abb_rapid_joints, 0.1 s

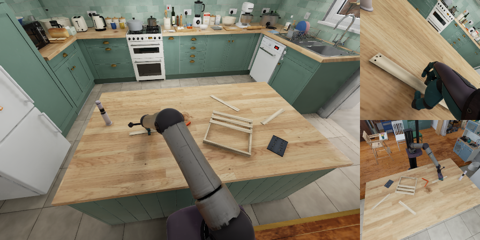R joints -24 69 2 61 -44 20 58, 713 280 11, 0 0 -100, 100 7 0, 27, tips 16 18 107, 16 75 107, 6 43 74, -10 40 66, -21 39 59. Torso joints 662. Base. Camera 24 145 790, 70 -9 -71, -13 -99 0
MoveAbsJ [-24.3,68.9,2.2,60.7,-44.4,20.5,58.2], vmax, fine, tool0;
g_MoveTo 26.5;
Set_thumb [16.4,17.9,106.6];
Set_index [16.3,75.4,107.3];
Set_middle [6.5,43.3,73.9];
Set_ring [-9.7,40.0,65.8];
Set_little [-21.3,39.1,59.5];
Set_torso [661.7];
Set_base [0.0,0.0,0.0];

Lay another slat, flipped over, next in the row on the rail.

MoveAbsJ [-24.7,70.6,1.3,59.8,-44.5,19.5,59.1], vmax, fine, tool0;
g_MoveTo 26.3;
Set_thumb [16.3,18.1,106.3];
Set_index [16.2,75.6,107.3];
Set_middle [6.0,43.3,74.0];
Set_ring [-10.2,40.0,65.9];
Set_little [-20.9,39.1,59.7];
Set_base [0.0,-0.1,0.0];
